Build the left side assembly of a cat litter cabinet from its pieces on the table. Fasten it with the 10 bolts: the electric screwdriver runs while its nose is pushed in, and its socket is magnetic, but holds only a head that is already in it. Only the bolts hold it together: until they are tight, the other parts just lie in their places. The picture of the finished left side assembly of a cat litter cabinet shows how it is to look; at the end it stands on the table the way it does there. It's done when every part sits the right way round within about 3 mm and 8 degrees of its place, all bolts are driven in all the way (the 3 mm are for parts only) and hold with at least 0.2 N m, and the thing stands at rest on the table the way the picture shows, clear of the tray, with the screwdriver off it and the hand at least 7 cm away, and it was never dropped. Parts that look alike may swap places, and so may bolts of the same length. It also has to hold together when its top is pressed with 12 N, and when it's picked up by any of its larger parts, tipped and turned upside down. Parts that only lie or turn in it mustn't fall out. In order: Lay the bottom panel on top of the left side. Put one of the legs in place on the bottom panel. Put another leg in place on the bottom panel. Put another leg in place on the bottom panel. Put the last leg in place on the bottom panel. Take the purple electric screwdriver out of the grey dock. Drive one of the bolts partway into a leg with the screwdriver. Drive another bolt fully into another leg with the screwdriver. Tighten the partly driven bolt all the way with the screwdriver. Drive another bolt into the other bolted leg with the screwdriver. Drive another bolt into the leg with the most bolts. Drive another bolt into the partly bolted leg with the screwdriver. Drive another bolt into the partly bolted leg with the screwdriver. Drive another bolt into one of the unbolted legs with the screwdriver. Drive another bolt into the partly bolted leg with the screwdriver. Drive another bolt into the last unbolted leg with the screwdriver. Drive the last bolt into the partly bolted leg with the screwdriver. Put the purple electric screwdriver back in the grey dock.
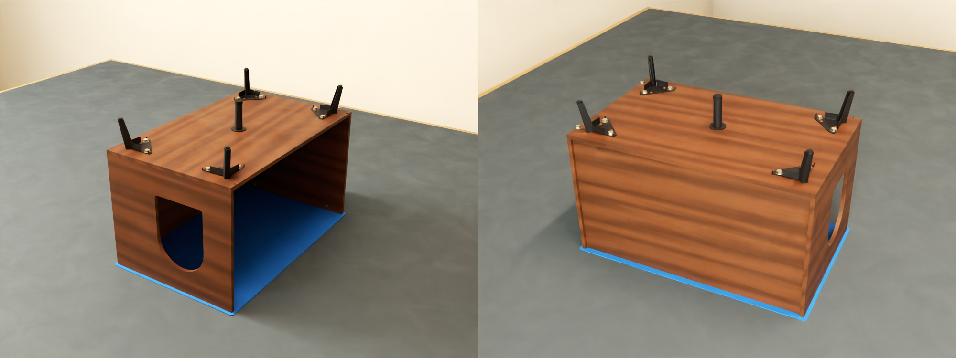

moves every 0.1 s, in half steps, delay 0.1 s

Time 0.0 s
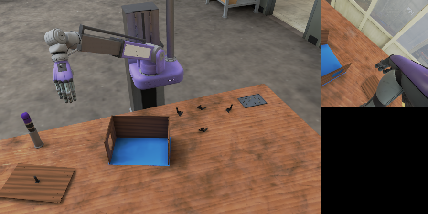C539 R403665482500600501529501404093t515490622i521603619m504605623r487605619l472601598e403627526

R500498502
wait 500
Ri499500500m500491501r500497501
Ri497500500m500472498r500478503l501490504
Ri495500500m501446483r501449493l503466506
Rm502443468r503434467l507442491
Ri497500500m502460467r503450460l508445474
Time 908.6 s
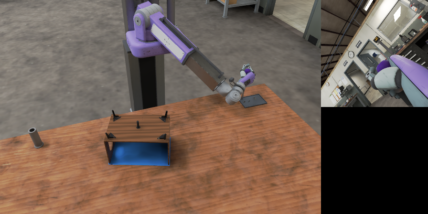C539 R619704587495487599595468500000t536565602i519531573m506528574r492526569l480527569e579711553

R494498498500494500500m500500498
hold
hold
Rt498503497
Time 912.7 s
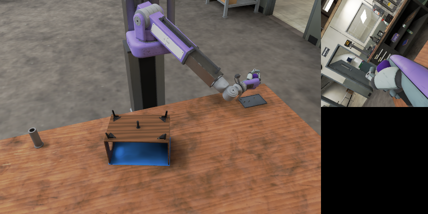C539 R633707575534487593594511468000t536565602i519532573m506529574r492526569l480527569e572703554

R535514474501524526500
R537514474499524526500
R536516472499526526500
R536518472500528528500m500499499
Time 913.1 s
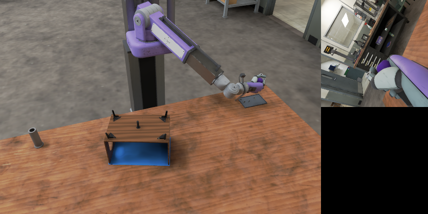C539 R642711569551493586584528453000t536565602i519531573m506529574r492526569l480527569e575700556

R536518472502528528500
R534518470501528526500
R532520470501526526500
R532522470502526528500
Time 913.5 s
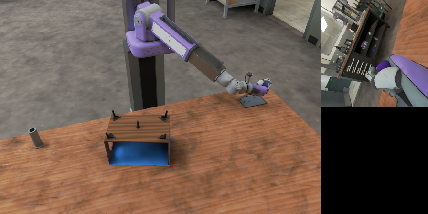C539 R650716562566502575567543440000t536565602i519531573m506528574r492526569l480527569e579697558

R532524470502526528500
R532524472501528526500
R530524470501528524500i502499493
R528524470501528522500
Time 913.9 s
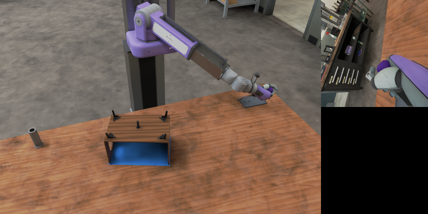C539 R656722557576512564549554431000t536565602i519531573m506528574r492526569l480527569e584695560

R525522473501524518500m500500498r499503484
R519520477501520514500
R509522485501514510500
R500524498m500501499
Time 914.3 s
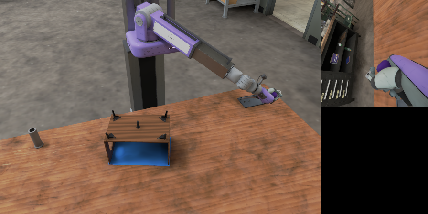C539 R663728549584521550529560425000t536565602i519531574m506529574r491526569l480527569e591695561

R494522504
R494516504498502502500i501499493r500503484
R496506502l503500486
hold
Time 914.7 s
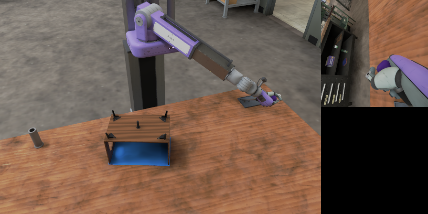C539 R662733550585522548527560424000t536565602i519531574m506529574r492526569l480527569e591698562

R498498500500500502500
Rt498503498
hold
Rm500500499
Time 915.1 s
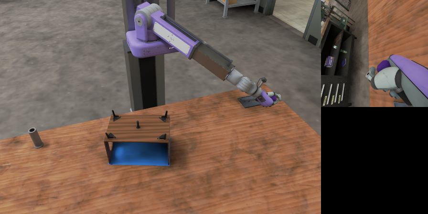C539 R662733550585523548526560424000t536565602i519531574m505529574r492526569l480527569e591698562

Ri500499492
hold
hold
hold
Rm500499498
Rt498503499
hold
Ri501499493
Rm500500499l502500486
hold
hold
hold
hold
Rl503501486
hold
hold
Rl503500485
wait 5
Ri502499493
Rm500501499
hold
hold
hold
hold
Ri501499493m500500499
hold
hold
hold
hold
Rt498503498
R501498512500492502500m500499499
R507498526500482502500
R508498528500482502500
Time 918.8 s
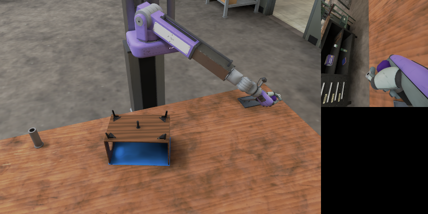C539 R663733552582523553530560426000t536565602i519531574m505529574r492526569l480527569e592698562

R501498516i500499492m500500498
R494498508
R490498505
R490498507500498502500
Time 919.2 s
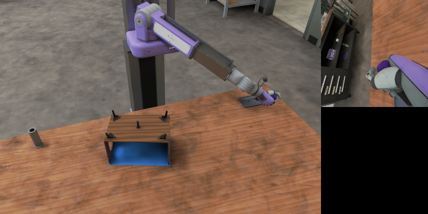C539 R663734555580523556533561428000t536565601i519532573m505529574r492526569l480527569e592698562

R492498506l502500485
R492496498500504500500
R485494487500510500500
R481494477500518500500
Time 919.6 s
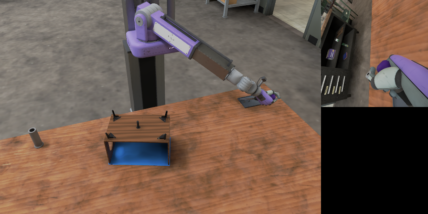C539 R661733554581523554531561427000t536565601i519532573m505529574r492526569l480527569e590698563

R478496473498522500500l503500485
R481498479498520502500i501498493
R483498485500514502500
R490496493500508500500m500500499
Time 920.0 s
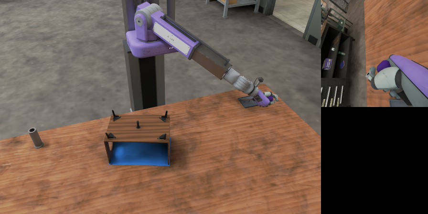C539 R658733549587523543521561423000t536565602i519531574m505529574r492526569l480527569e587698564

hold
hold
hold
R498498500500500502500
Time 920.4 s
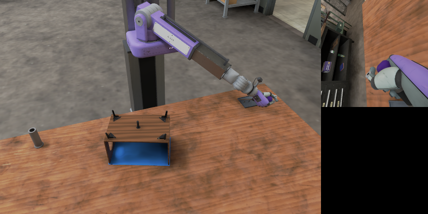C539 R657733549588523542520561423000t536565602i519531574m505529574r492526569l480527569e586698565

hold
Ri501499493
hold
hold
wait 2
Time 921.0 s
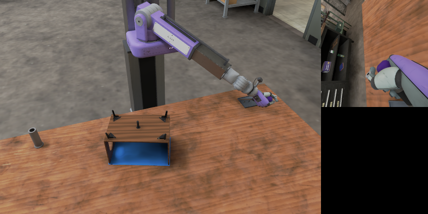C539 R658733549588523542520561423000t536565602i519531574m505529574r492526569l480527569e586698565

Rm500501499
hold
Rr500503484
Rl503500484
hold
hold
hold
Rm501500499
Ri502499493
hold
hold
Rm500499499
hold
hold
Ri501500492m499500498
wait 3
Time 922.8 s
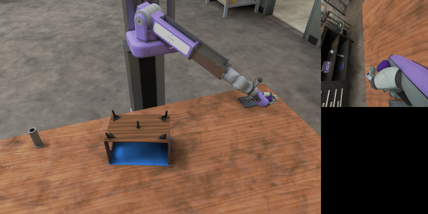C539 R658733549588523542520561423000t536565601i519532573m505529574r492526569l480527569e586698565

Rm500500499
hold
Ri500499493
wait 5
Ri501499493
hold
hold
Rm501501499
R498494502498502502500
hold
R498496502
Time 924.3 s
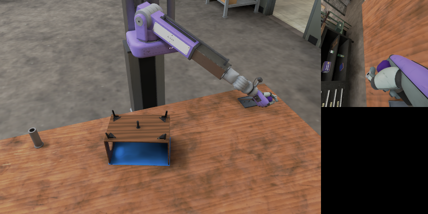C539 R658733549588524541520560423000t536565602i519532573m506529574r492526569l480527569e587698565

R498498502
R498500502m500500499
R498502500502500502500t498504498
R498504498504500504500
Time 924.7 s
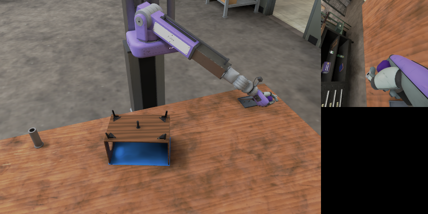C539 R658733549588524541519560423000t536565602i519532573m506529574r492526569l480527569e587698565

R498508498506502504500
R500508498506502506500m499500499
R500508498504500506500
R498502500502500504500r499503484
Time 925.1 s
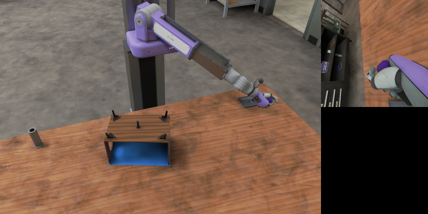C539 R658736548587525542517564425000t536566601i519532573m505529574r492526569l480527569e588698564

Ri501498493m500499498
Rt498503499
hold
hold
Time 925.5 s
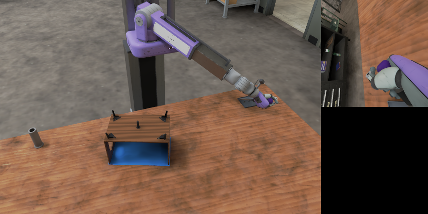C539 R658736548587525542517565426000t536565602i519531574m505529574r491526569l480527569e588698563

Rm500500499
Rr500503484
hold
hold
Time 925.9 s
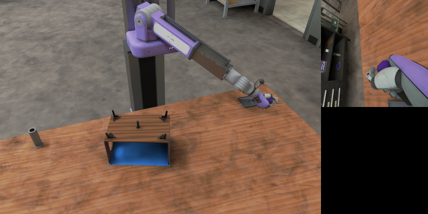C539 R658736548587525542517565426000t536565602i519531574m505529574r491526569l480527569e588698563

hold
hold
hold
Rm501500499
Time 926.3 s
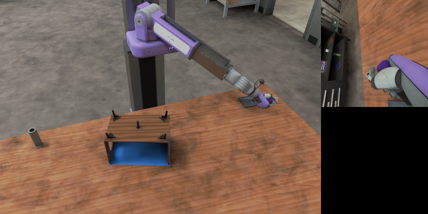C539 R658736548587525542517565426000t536565602i519531574m505529574r492526569l480527569e588698563

hold
Rt498503498
hold
hold
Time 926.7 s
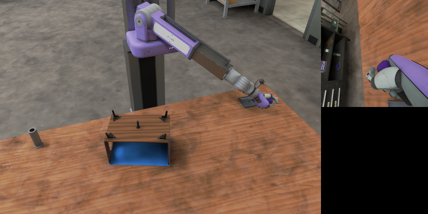C539 R658736548587525542517565426000t536565602i519531574m506529574r492526569l480527569e588698563

hold
Rm500500499
Ri501499493
hold
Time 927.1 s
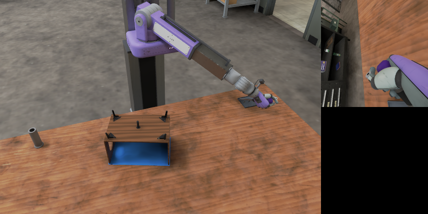C539 R658736548587525542517565426000t536565602i519531574m506529574r492526569l480527569e588698564

Rm499500499
hold
hold
hold
Rm500501499
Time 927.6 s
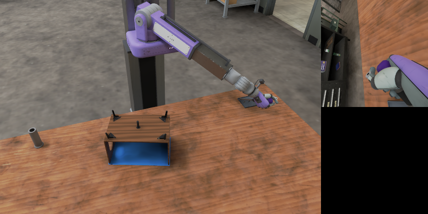C539 R658736548587526542517565426000t536565602i519531574m505529574r492526569l480527569e588698564

hold
R498496500
R498494500
R500490500
R500490498
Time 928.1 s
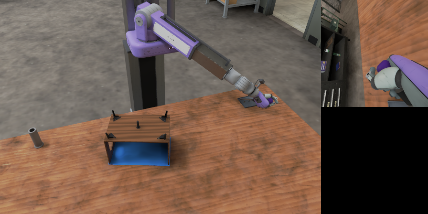C539 R658736548587525542517565426000t536565602i519531574m505529574r492526569l480527569e588698564

R500486498498500500500m501500498
R496474500494500496500
R494460504490500493500
R492454508487500491500
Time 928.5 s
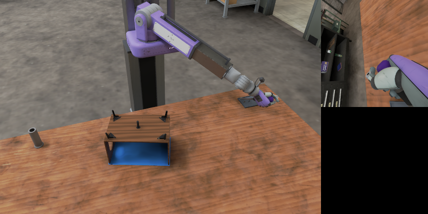C539 R658731548588524541519561423000t536565602i519531574m506529574r492526569l480527569e587695565

R492458508489500491500m500499499
R494474506494500494500
hold
hold
